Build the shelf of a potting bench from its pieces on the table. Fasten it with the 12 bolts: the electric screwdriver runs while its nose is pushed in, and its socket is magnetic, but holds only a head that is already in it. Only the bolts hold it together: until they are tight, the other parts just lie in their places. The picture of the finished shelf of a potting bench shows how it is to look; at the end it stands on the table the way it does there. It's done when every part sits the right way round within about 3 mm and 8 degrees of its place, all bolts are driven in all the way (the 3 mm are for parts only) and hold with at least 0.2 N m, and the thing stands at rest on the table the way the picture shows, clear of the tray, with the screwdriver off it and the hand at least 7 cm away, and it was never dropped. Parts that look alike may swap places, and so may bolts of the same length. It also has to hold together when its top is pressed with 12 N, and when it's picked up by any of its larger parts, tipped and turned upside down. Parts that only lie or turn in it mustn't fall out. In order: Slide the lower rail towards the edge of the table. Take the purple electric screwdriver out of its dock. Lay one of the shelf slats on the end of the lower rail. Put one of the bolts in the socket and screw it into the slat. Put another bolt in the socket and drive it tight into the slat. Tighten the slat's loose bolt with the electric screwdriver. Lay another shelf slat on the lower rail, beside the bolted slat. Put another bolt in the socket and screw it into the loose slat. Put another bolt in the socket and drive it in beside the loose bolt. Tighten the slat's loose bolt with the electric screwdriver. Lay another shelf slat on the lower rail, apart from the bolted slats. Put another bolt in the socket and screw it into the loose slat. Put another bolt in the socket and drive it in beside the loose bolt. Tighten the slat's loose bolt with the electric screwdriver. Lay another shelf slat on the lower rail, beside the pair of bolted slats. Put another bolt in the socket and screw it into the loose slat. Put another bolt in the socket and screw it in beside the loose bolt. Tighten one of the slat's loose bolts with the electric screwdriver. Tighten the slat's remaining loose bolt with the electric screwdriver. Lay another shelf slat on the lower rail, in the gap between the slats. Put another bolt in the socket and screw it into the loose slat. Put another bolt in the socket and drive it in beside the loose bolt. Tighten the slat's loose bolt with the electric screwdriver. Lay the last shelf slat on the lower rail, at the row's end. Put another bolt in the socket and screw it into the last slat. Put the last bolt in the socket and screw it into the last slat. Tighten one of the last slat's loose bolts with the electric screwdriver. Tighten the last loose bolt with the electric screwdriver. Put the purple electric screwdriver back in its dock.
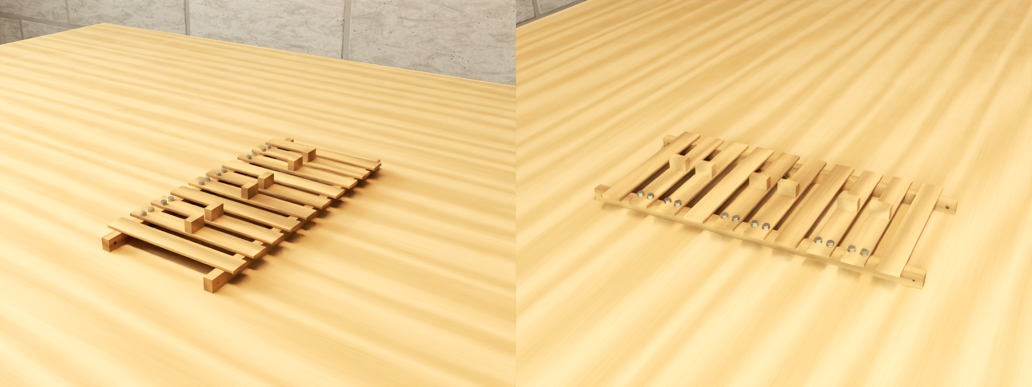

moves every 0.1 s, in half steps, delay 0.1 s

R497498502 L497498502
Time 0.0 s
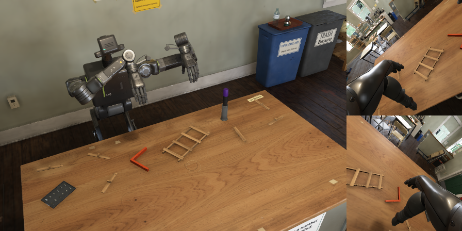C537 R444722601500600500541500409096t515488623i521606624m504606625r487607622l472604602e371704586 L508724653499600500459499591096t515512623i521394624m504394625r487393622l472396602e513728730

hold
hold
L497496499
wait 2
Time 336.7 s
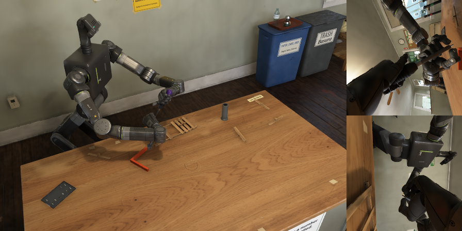C537 R456776617519547586418460540003t517534606i518560608m507543574r490540566l479539559e393750568 L477744608511521403585550520000t564403579i521467581m505472568r489473564l471455575e443752714

hold
hold
hold
hold
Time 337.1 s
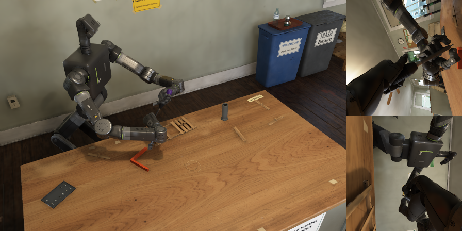C537 R455776616519546587418460540003t517534606i518560608m507543574r490540566l479539559e393750569 L476744607511522403585549521000t564403579i521467581m505472568r489473564l471455575e443752715

hold
hold
hold
hold
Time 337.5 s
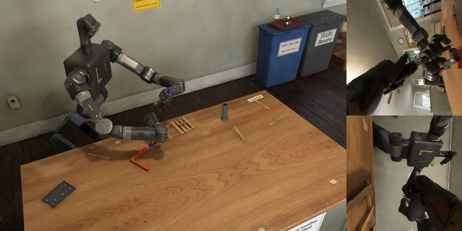C537 R456776617519546587418460540003t517534606i518560608m507543574r490540566l479539559e394750569 L477744608511521403584549521000t564403579i521467581m505472568r489473564l471455575e443752715

hold
hold
hold
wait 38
R496502505 L505488509
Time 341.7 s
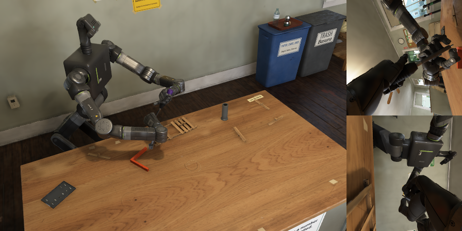C537 R456776617519546587418460540003t517534606i518560608m507543574r490540566l479539559e394750569 L477744608511521403584549521000t564403579i521467581m505472568r489473564l471455575e443752715

R492506507 L512480514
R491494492499504503500 L517480520506498499500
R489474474499508505500 L513488522512494497500
R499452475495516512500 L512494528522490494500
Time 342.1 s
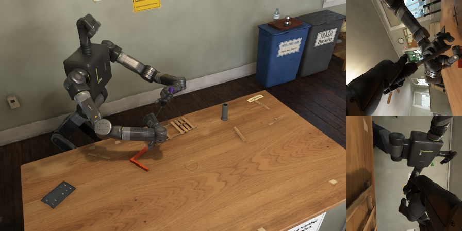C537 R455776616520547586419459541003t517534606i518560608m507543574r490540566l479539559e393750568 L479742610512524404585548523000t564403579i521467581m505472568r489473564l471455575e444750716

R509440492491526517500 L509496532530486492500
R518436503490532522500 L509500536533482490500
R519438505490534522500e475474468 L509502536533480490500
R517446506491534524500 L509504536533478490500
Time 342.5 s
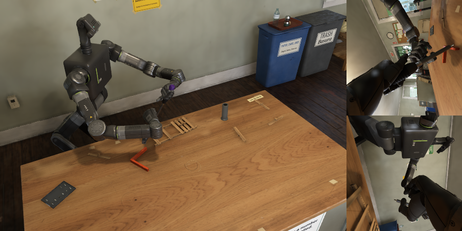C537 R457766613528554579433453557003t517534606i518560608m507543574r490540566l479539559e387747562 L482743616524540412584537540000t564403579i521467581m505472568r489473564l471455575e448747725

R515452505492534523500 L509504539532476488500
R516458507492534523500 L510504541530472487500
R517462506490532522500 L510504538524472486500
R518468508490534522500 L511506540520470483500
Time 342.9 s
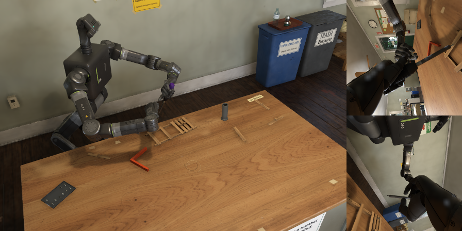C537 R461757613536564568456448573003t517534606i518560608m507543574r490540566l479539559e382743557 L485745624542555427577520560000t564403579i521467581m505472568r489473564l471455575e451740737

R518476508490534522500 L512508541519468482500
R517482509491534521500e487474482 L513510543516468479500
R518486508491534521500 L513510543511466480500e497482543
R517494506490534522500 L515514547505468476500
